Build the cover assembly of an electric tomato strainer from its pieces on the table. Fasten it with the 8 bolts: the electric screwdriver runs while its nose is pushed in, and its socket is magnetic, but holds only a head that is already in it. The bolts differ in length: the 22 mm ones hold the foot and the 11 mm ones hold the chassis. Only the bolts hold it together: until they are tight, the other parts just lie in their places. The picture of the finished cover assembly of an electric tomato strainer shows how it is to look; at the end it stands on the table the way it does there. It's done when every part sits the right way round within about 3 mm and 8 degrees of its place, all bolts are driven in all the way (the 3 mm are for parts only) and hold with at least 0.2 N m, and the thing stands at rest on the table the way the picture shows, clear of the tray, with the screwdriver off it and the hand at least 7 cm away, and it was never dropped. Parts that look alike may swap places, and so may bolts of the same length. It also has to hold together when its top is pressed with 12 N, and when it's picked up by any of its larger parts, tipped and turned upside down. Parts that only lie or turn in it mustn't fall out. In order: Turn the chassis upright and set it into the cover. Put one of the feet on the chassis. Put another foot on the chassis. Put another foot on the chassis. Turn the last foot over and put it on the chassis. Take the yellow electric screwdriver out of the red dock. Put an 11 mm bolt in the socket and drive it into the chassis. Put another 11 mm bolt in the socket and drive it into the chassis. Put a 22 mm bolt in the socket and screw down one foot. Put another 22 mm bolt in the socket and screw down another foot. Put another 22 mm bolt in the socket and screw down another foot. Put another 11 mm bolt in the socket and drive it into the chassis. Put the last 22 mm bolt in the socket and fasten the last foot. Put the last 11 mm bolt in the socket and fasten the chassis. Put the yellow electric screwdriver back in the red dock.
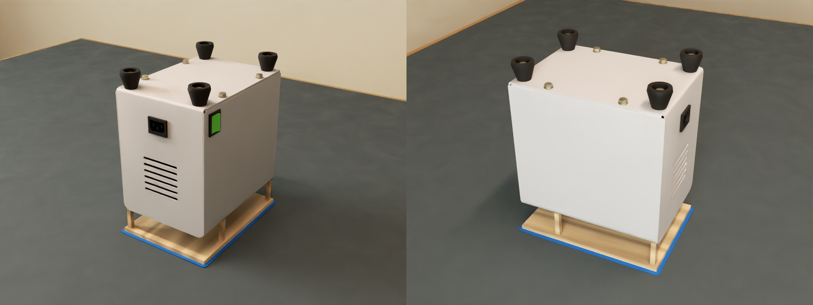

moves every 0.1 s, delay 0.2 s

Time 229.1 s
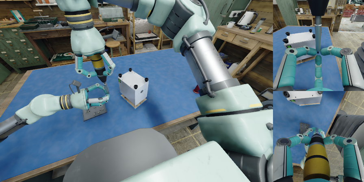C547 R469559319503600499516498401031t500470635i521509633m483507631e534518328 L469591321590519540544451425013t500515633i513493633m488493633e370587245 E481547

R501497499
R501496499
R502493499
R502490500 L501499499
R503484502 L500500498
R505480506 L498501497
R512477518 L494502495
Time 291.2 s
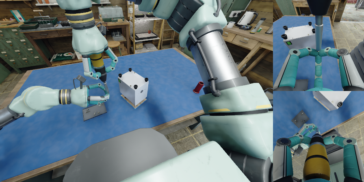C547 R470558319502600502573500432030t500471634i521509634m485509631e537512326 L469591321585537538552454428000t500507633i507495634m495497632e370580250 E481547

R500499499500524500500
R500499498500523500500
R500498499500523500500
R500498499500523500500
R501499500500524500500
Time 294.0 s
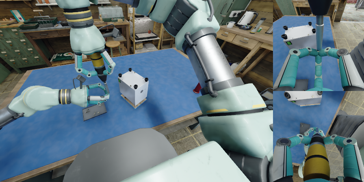C547 R469558319503600500515499401030t500471634i521509634m485509631e535515327 L469591321585537538552454428000t500507633i507496634m495497632e370580250 E481547

R503499498500478500500
R503499498500476500500
R503499499500476501500
R503499499500476501500
R503499499500476500500
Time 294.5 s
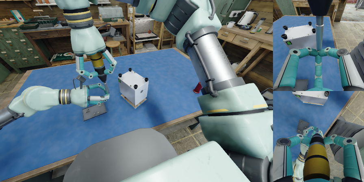C547 R469558318503600501538499408031t500471634i521509633m485509631e535514326 L469591321585537538552454428000t500507633i507496634m495497632e370580250 E481547

R503498499500476500500
R503498499500476500500
R503498499500477500500
R503499500500477500500
R503499500500476501500
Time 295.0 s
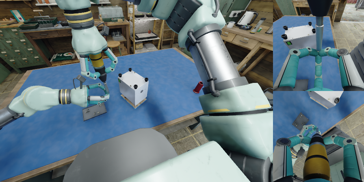C547 R470558319503600502568499427031t500471634i521509634m485509631e536513326 L469591321585537538552454428000t500507633i507496634m495497632e370580250 E481547

R503499500500476501500
R503498500500476500500
R503498500500477500500
R503498500500477500500
R503498500500477500500e502503502
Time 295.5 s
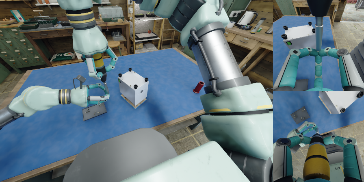C547 R470558319502600503589499454031t500471634i521509634m485509631e538511325 L469591321585537538552454428000t500507633i507496634m495497632e370580250 E481547

R503498500500476500500
R503499500500476500500
R503499500500476500500 Li489510491
R503498500500476500500
R502498500500483500500
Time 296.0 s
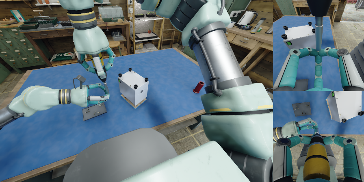C547 R471558319501600503599499487031t500471634i521509634m485509631e539511326 L469591321585537538552454428000t500508633i507496634m495497632e370580250 E481547

R501498499500496500500
R501498499500507500500
R501498499500513500500
R501498499500513500500 Li489510490
R501497498t500515492
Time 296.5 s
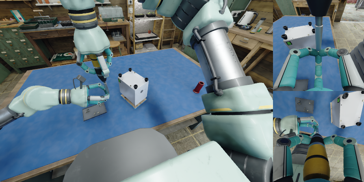C547 R471558320501600503600499505031t500471634i521509634m485509631e539511325 L469591321585537538552454428000t500508633i507496634m495497633e370580250 E481547

hold
Rm517492486
R502497499
hold
hold
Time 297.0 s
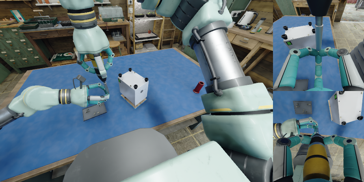C547 R471558319501600503600499494030t500471634i521509634m485509631e539511325 L469591321585537538552454428000t500508633i507496634m495497633e370580250 E481547

hold
R501497499
hold
R501496499
R502496499
R503493500500499501500
R505490500500497501500
R509486502501494501500
R512485503501491500500
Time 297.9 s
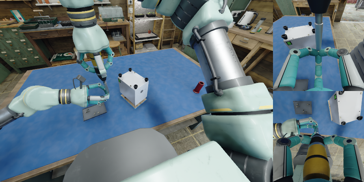C547 R471557320501600503600499494030t500471634i521509634m485509631e539510325 L469591321585537538552454428000t500508633i507496634m495497633e370580250 E481547

R513486504500490500500i480487483 L502499499
R511489504500492500500
R508493502500495500500
hold
R502497499
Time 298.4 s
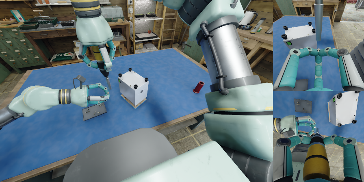C547 R474553321501600503600499505030t500471634i521509633m485509631e543507324 L469591321585537538552454428000t500508633i507496634m495497633e370580250 E481547

hold
hold
hold
hold
hold
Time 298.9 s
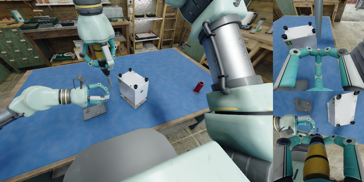C547 R475552322501600504600499507030t500471634i521509633m485509631e543507323 L469591321585537538552454428000t500508633i507496634m495497633e370580250 E481547

hold
hold
hold
hold
R502498499
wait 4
Li489509489
R501498499
R499500498
R496503497
R492508495m517491486
R490512494
R491513494
R494511496500499501500
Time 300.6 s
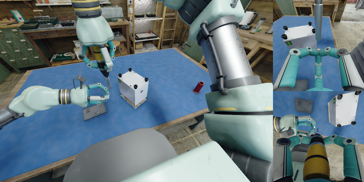C547 R474554321501600504600499507030t500471634i521509633m485509631e542508324 L469591321585537538552454428000t500508633i507496634m495497632e370580250 E481547

R498507497
R500503498500501501500 L502498499
R502500498500509501500
R501499498500516500500
R501499498500521500500
